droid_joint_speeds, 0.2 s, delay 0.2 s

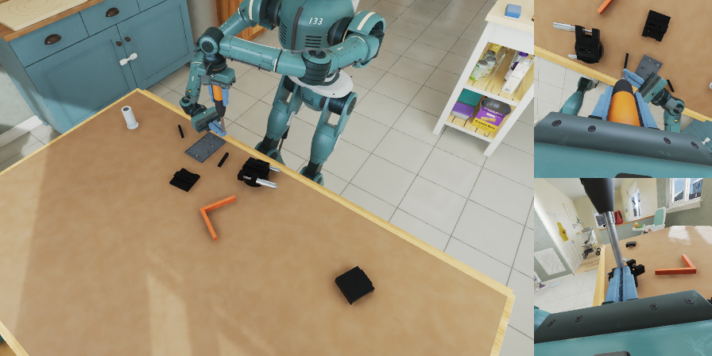R joints 37 41 -59 81 -27 49 -105, 487 -67 139, 14 99 -3, 99 -14 0, 3. L joints 99 0 -85 67 -84 98 80, 488 -57 295, 0 0 -100, 23 -97 0, 36. Torso joints 396. Base. Camera 1117 650 1019, -50 -40 -77, -63 78 0

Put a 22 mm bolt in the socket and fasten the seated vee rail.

[0.01, 0.00, -0.01, -0.01, -0.01, 0.00, 0.01, 0.85, 0.00, 0.00, 0.00, 0.00, 0.00, 0.00, 0.00, 0.77, 0.000, 0.000, 0.000, 0.00]
